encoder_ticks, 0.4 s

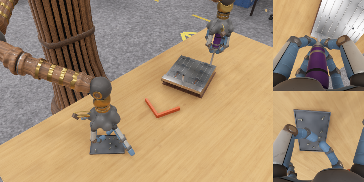R joints 49 74 -106 83 75 -73 -59, 723 -327 794, -1 0 -100, -13 99 0, 13, tips 0 -16 163, 146 0 158, 0 16 162, -146 0 158. L joints 52 62 -70 83 59 -102 104, 761 404 936, 2 -2 -100, -15 -99 2, 21, tips 0 21 177, 22 0 178, 0 -20 177, -19 0 178. Torso joints 365. Base. Camera 1260 -660 1630, -53 51 -68, 69 72 0
2610,2891,847,2997,2906,1214,1378,13,0,-16,163,146,0,158,0,16,162,-146,0,158,2635,2749,1255,2993,2719,887,3230,21,0,21,177,22,0,178,0,-20,177,-19,0,178,365,0,0,2048

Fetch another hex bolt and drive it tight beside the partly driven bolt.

2609,2890,847,2995,2905,1215,1377,13,0,-16,163,146,0,158,0,16,162,-146,0,157,2637,2750,1249,2994,2722,891,3232,6,1,5,168,-8,-1,158,0,6,160,11,-1,158,367,0,0,2048
